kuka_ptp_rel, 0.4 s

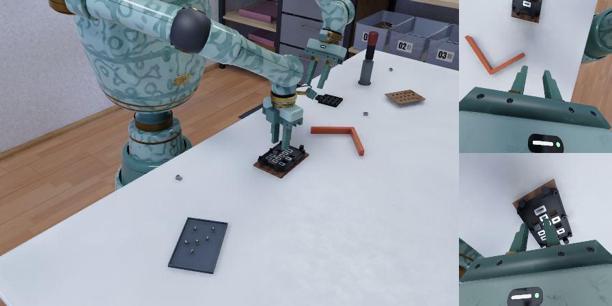R joints 89 -12 -121 63 -103 70 -21, 450 83 806, 0 0 -100, 98 -22 0, 32. L joints 65 72 -75 108 -103 76 -83, 413 300 900, 0 -43 -90, -100 1 0, 32. Torso joints 335. Base. Camera 1016 -773 1446, -55 62 -55, 75 66 0

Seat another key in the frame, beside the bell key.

R: PTP_REL {A1 -0.45, A2 1.40, A3 1.22, A4 1.17, A5 -1.96, A6 0.95, A7 25.62}
